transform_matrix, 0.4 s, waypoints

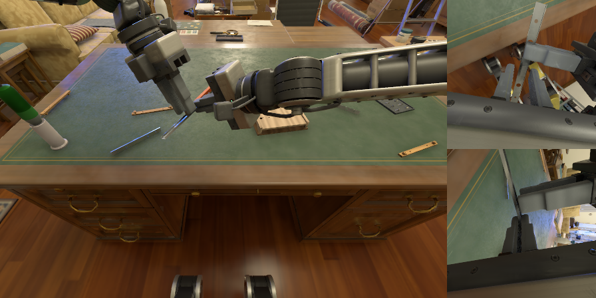R 450 52 208, 43 75 -50, 24 43 87, 3. L 428 82 220, -22 -39 -89, -44 -78 45, 24. Base. Head 0 50. Camera 117 0 457, 64 0 -77, 0 -100 0
right matrix: -0.868 0.245 0.432 0.450 0.496 0.432 0.753 0.052 -0.002 0.868 -0.497 0.208; gripper: 0.003
left matrix: 0.869 -0.445 -0.217 0.428 -0.495 -0.775 -0.393 0.082 0.006 0.449 -0.894 0.220; gripper: 0.024
base: 0.000 0.000 0.000
head: 0.001 0.872

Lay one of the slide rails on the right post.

right matrix: -0.866 0.252 0.431 0.449 0.500 0.434 0.749 0.051 0.002 0.865 -0.502 0.208; gripper: 0.000
left matrix: 0.869 -0.445 -0.217 0.428 -0.495 -0.771 -0.401 0.082 0.011 0.456 -0.890 0.221; gripper: 0.000
head: 0.001 0.853
